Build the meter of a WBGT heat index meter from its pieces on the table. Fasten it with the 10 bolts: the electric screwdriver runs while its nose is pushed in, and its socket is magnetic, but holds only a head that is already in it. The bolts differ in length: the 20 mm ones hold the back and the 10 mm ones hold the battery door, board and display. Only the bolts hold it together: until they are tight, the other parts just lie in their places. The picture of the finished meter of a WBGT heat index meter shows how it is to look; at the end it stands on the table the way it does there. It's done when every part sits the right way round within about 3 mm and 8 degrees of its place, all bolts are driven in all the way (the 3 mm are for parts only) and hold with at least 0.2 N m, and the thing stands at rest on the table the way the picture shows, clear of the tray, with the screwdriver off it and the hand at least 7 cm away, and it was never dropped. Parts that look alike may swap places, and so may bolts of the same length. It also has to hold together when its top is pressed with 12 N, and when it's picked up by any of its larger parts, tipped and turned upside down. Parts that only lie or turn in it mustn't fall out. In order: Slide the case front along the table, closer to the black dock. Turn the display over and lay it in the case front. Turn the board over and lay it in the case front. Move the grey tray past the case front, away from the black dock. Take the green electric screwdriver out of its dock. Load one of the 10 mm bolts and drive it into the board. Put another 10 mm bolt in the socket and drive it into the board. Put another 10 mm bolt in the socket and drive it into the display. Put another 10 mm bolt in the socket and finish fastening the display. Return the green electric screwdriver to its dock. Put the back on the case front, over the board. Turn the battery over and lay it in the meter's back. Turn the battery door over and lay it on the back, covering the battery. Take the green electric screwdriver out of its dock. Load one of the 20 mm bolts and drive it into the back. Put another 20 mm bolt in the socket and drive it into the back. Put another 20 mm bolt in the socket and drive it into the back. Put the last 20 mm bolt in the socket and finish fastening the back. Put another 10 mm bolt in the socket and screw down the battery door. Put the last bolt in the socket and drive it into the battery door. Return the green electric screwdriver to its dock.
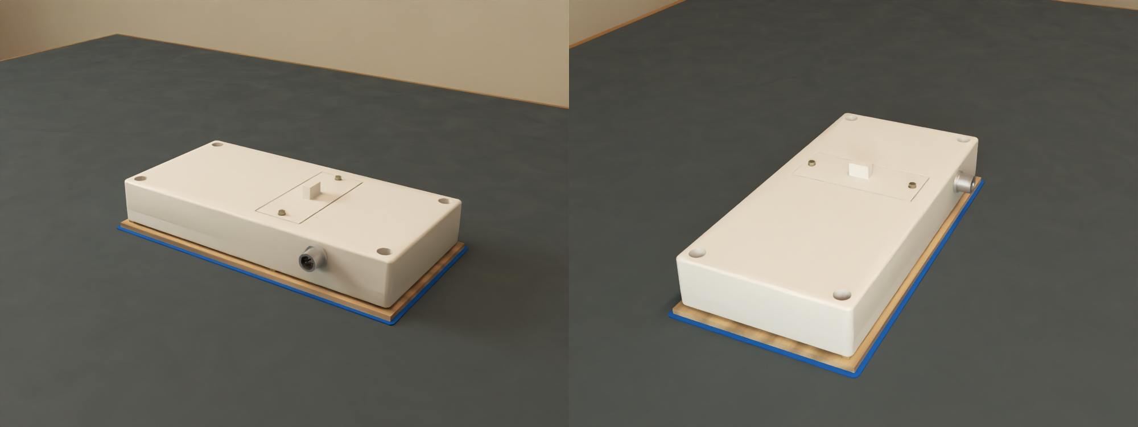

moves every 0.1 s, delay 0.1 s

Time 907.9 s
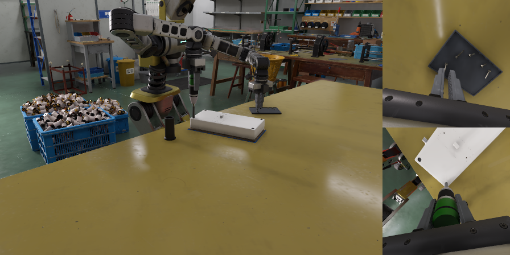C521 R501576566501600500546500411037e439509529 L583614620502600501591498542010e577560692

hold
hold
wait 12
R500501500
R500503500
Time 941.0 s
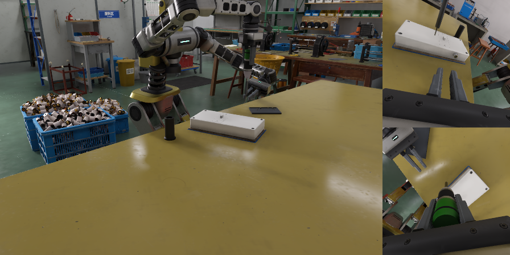C521 R561554583500600500546500411037e494496556 L565599612433538436426478564015e568572712

R521506456 L517505523530500491500
R519507459 L517506522529497489500
R515510466 L516507520528494487500
R511513476 L515508518526491486503
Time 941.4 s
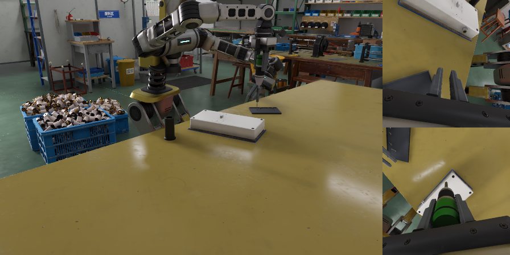C521 R569557565500600500546500411037e497503554 L573602622442571460421463549015e575561710

R507514487e505507501 L514509516524489484500
R503512494 L514511514522487483493
L513513512520485482500
L512516511518484482500
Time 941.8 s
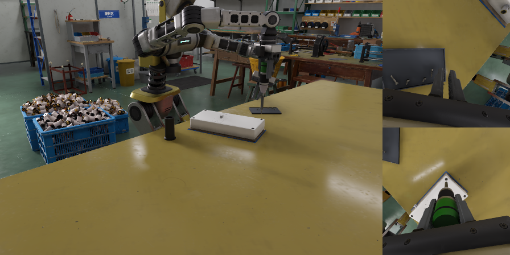C521 R572563559500600500546500411037e500507554 L579606629467593481407471521011e577553709

L510516509515484482500
R500499501 L507515505511485483500
L504511502507489488500
L502507501504493493503e501498495
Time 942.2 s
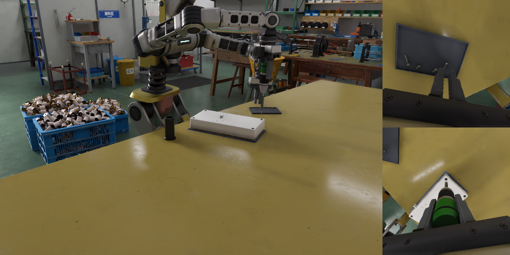C521 R572563560500600500546500411037e500507554 L583613632494600497400494495011e578552706

L501503501502497496500
L500500500500499499496
L499500500500500500500
hold
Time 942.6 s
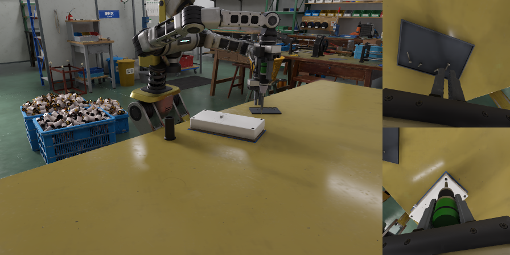C521 R572563560500600500546500411037e500507554 L583614633499600499400499491010e579551704

hold
hold
hold
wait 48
R501503500
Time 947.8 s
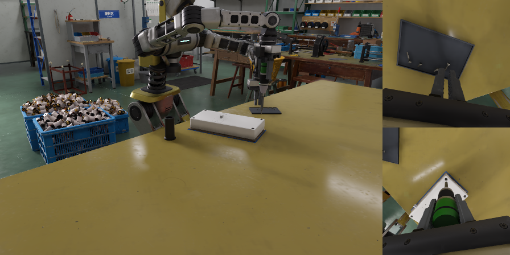C521 R572563560500600500546500411037e500507554 L583614633499600499400499491010e579551704

R502509501
R502513501
R502513501
R501510500
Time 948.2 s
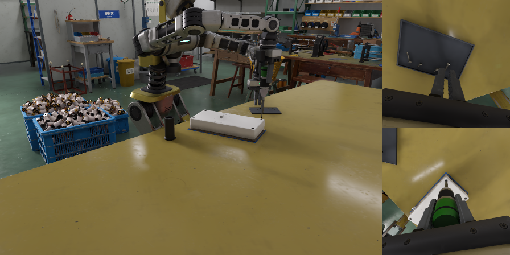C521 R573568560500600500546500411037e500509554 L583614633499600499400499491010e579551704

R500507500
R500504500
R500503500
R500502500
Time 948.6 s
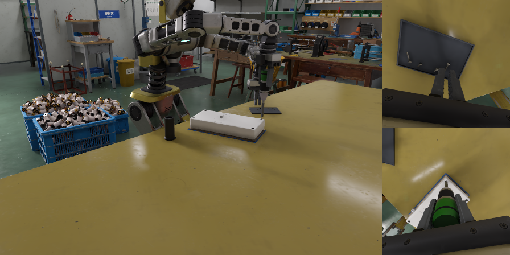C521 R573571560500600500546500411037e501511554 L583614633499600499400499491010e579551704

R499502500
R499501500
hold
hold
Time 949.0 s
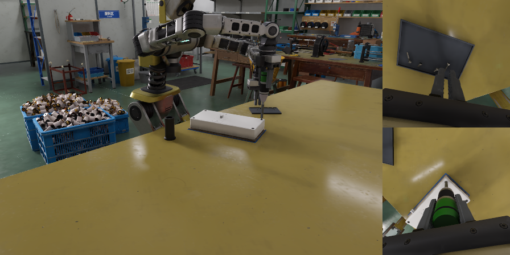C521 R573572560500600500546500411037e501511553 L583614633499600499400499491010e579551704

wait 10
R500499501
R500500501
R500501501
R500501500
R500501500
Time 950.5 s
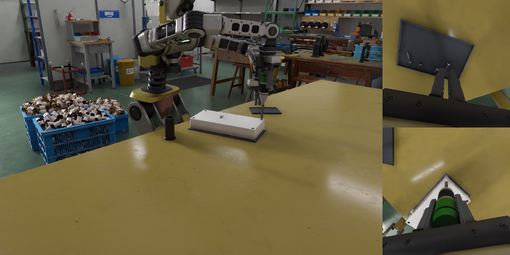C521 R573573560500600500546500411037e501511553 L583614633499600499400499491010e579551704

R500501500
R500501500
hold
hold
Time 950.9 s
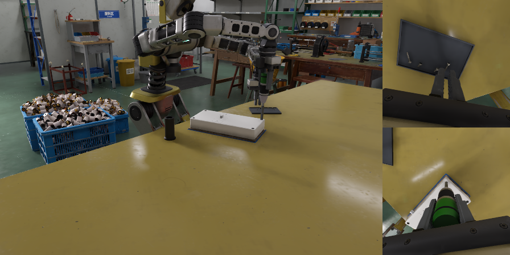C521 R573574560500600500546500411037e501512553 L583614633499600499400499491010e579551704

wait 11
R499500500
hold
R500501500
R500502500
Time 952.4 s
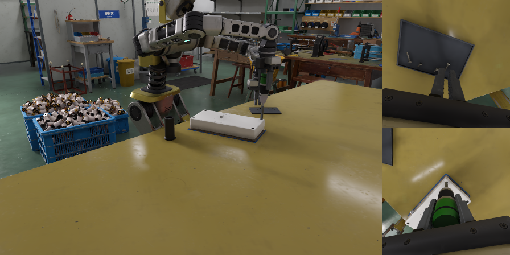C521 R573574560500600500546500411037e501512553 L583614633499600499400499491010e579551704

R500502500
R499502500
R499502500
R499502500
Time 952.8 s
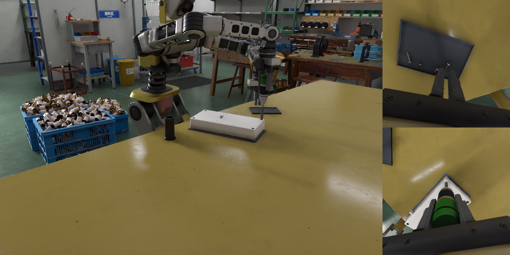C521 R573575560500600500546500411037e501512553 L583614633499600499400499491010e579551704

R500500499
hold
hold
R501499500
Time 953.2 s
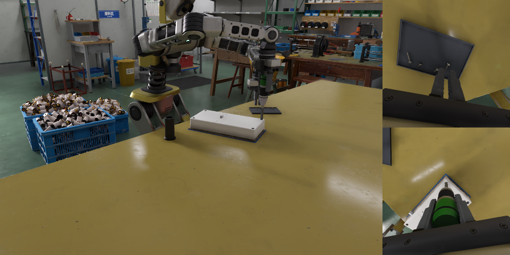C521 R573576560500600500546500411037e501513552 L583614633499600499400499491010e579551704

hold
R500499501
hold
R499499500
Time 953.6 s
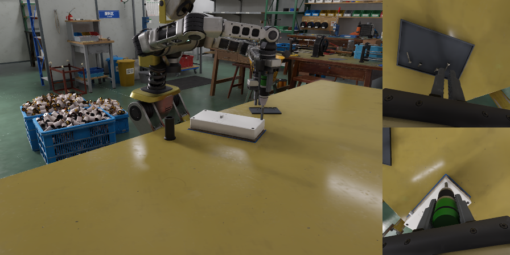C521 R573576560500600500546500411037e501513553 L583614633499600499400499491010e579551704

hold
R500500500
hold
hold
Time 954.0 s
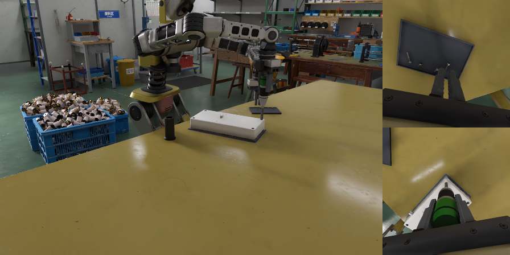C521 R573576560500600500546500411037e501513553 L583614633499600499400499491010e579551704

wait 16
R500500500
R500502500
R500504500
R500506500
R500506500
hold
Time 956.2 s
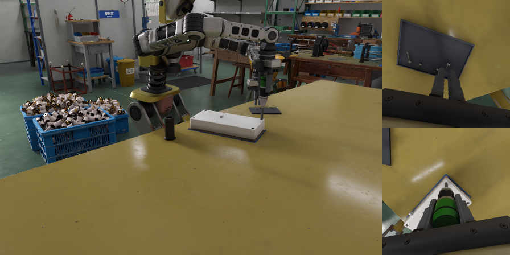C521 R573577560500600500546500411037e501513553 L583614633499600499400499491010e579551704

R500505500
hold
hold
R500505499
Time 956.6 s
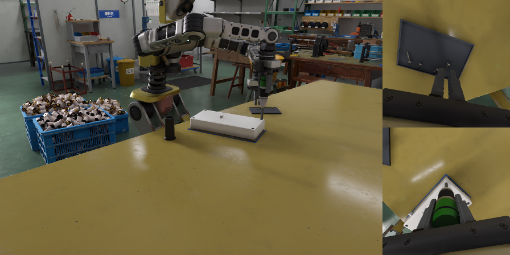C521 R573577560500600500546500411037e501514553 L583614633499600499400499491010e579551704

hold
hold
hold
hold
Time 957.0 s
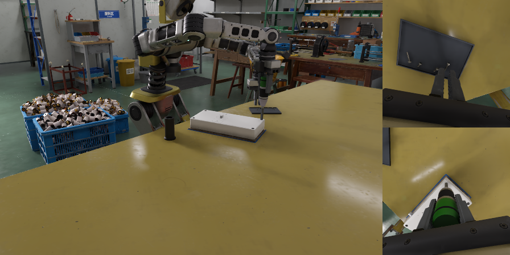C521 R573577560500600500546500411037e501514553 L583614633499600499400499491010e579551704

R500505500
hold
hold
hold
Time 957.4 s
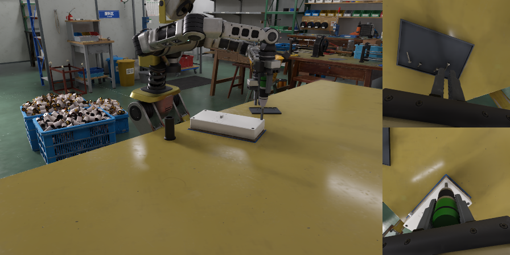C521 R573578560500600500546500411037e501514553 L583614633499600499400499491010e579551704

hold
hold
hold
R500505500
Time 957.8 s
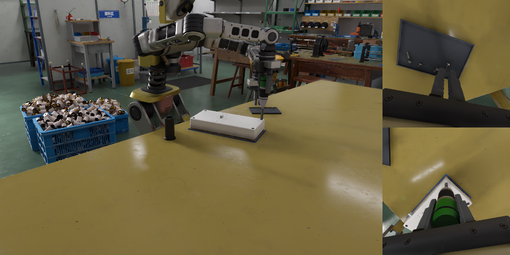C521 R573578560500600500546500411037e501514553 L583614633499600499400499491010e579551704

hold
hold
hold
hold
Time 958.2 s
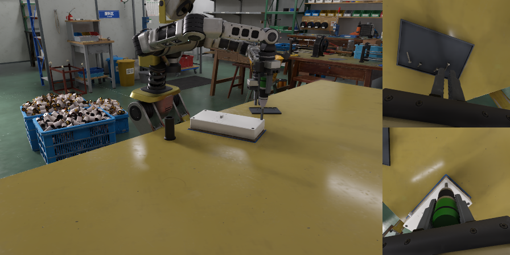C521 R573578560500600500546500411037e501514553 L583614633499600499400499491010e579551704

R500505500
hold
hold
hold
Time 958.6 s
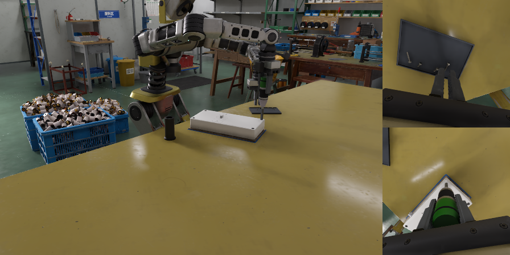C521 R573578560500600500546500411037e501514553 L583614633499600499400499491010e579551704

hold
hold
R500505500
hold
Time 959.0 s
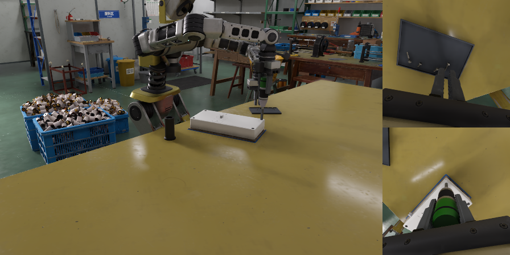C521 R573578560500600500546500411037e501514553 L583614633499600499400499491010e579551704

hold
hold
hold
hold
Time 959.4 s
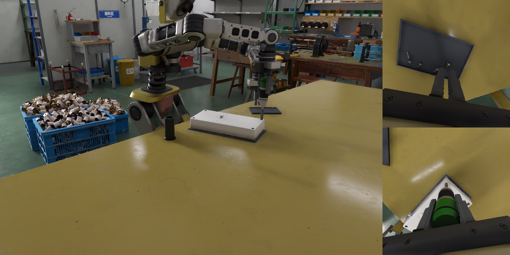C521 R573578560500600500546500411037e501514553 L583614633499600499400499491010e579551704

R500505499
hold
hold
hold
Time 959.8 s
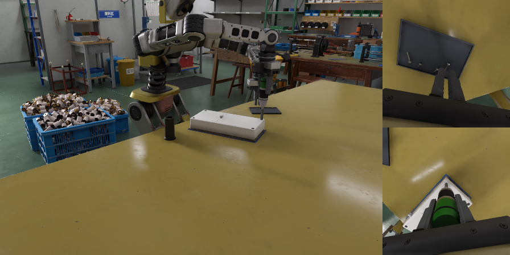C521 R573578560500600500546500411037e501514552 L583614633499600499400499491010e579551704

hold
hold
R500505500
hold
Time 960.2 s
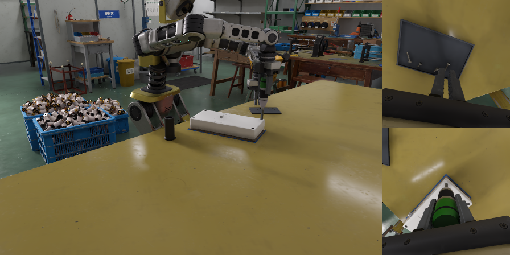C521 R573579560500600500546500411037e501514552 L583614633499600499400499491010e579551704

hold
hold
hold
hold
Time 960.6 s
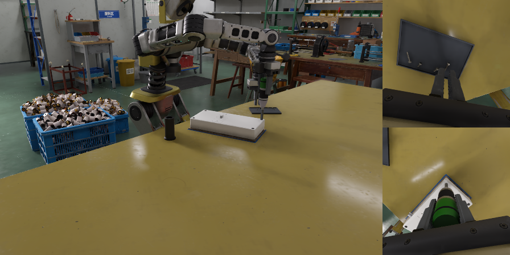C521 R573579560500600500546500411037e501514552 L583614633499600499400499491010e579551704

hold
hold
hold
hold
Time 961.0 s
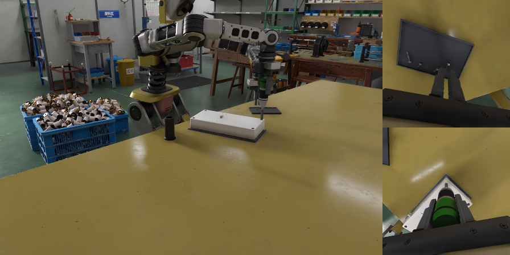C521 R573579560500600500546500411037e501514552 L583614633499600499400499491010e579551704

hold
hold
hold
hold
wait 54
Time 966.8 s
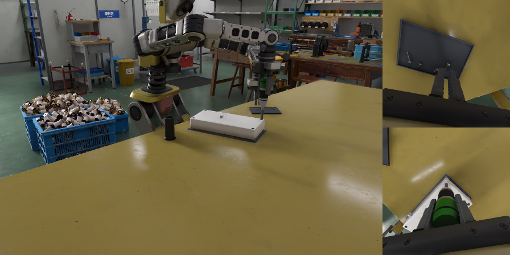C521 R573579560500600500546500411037e501514552 L583614633499600499400499491010e579551704

hold
hold
hold
hold
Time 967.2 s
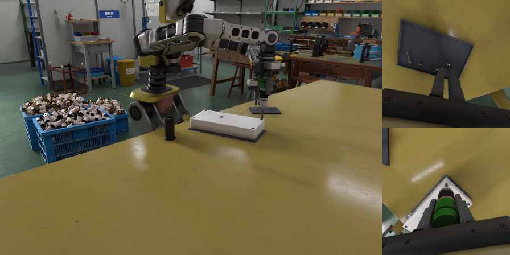C521 R573579560500600500546500411037e501514552 L583614633499600499400499491010e579551704

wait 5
R500503500 L501502500
R500500500 L501507500
R500495500 L500511500501501500500
R500491500 L500511500
R500486500 L500508500500501500500
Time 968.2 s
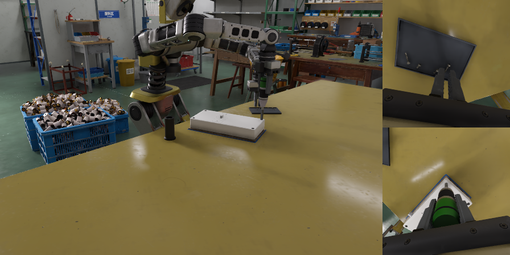C521 R573578560500600500546500411037e501514553 L583616633499600500400499491010e578552704

R500479500 L500506501
R500479500 L500506500
R500482500 L500506500
R499487501 L500504500
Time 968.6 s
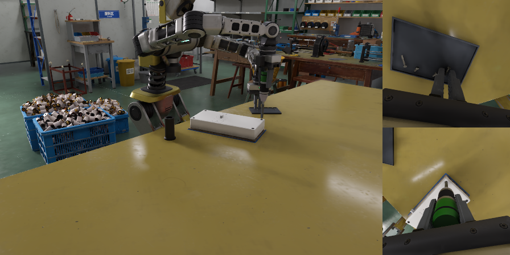C521 R573571560500600500546500411037e501511553 L583620633499600500400499492010e578554704

R500493501 L500503500
hold
hold
L500503501500500500490
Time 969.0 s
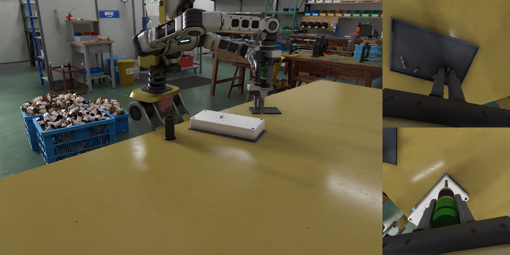C521 R573568560500600500546500411037e501510554 L583620633499600500400499492009e578554704

hold
hold
hold
hold
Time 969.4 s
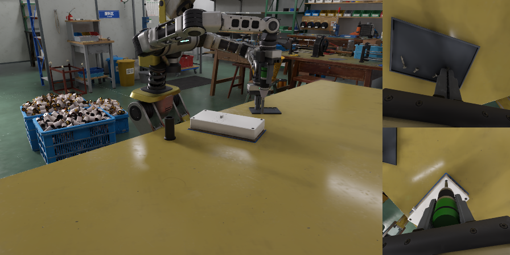C521 R573568560500600500546500411037e501510554 L584620633499600500400499492002e578554704

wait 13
R500498500
R500490500 L499495500
R500479501 L499485500500500501500
R496468508 L499476499497505506500
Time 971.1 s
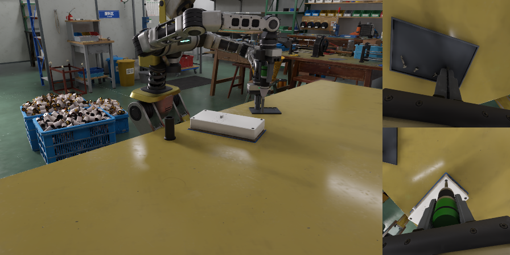C521 R573565560500600500546500411037e500509554 L583618633499600500400499492002e578554704

R491462517 L496475499494512513500
R485472528e488477503 L493477497490517518500
R479488539 L491477494487518520500
R476499544 L487481490484518521500
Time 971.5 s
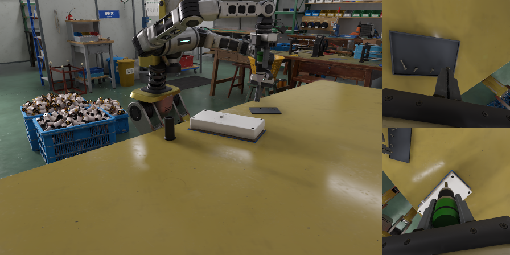C521 R568553569500600500546499411037e497501556 L581608632478597491403479512002e578551707

R476501544 L484486486481517520500
R477502542 L482491483478515519500
R479502539 L480493481476512518500
R484502530 L478495478475509516500
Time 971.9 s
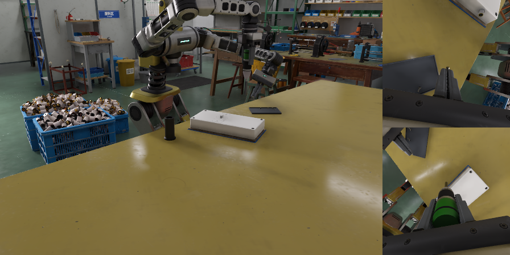C521 R557554588500600500546499411037e493496555 L574602625447580473419461544002e577555707

R490501519 L477495475473507514500
R495500509 L477495472471504513500
Re499497503 L477496470470500511500
R500499501 L479496470470495509500
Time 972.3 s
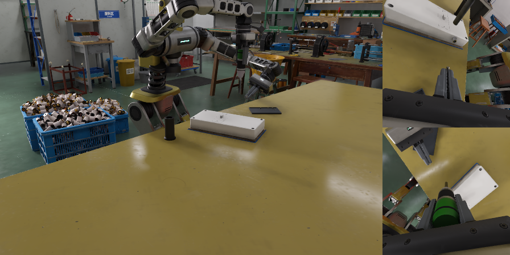C521 R553555595500600500546500411037e492494557 L564600614429551450431469566002e574565706

L481495470470491507500
L484496471473488505500
L486497472477486503500e478527503
L489498478483487501500
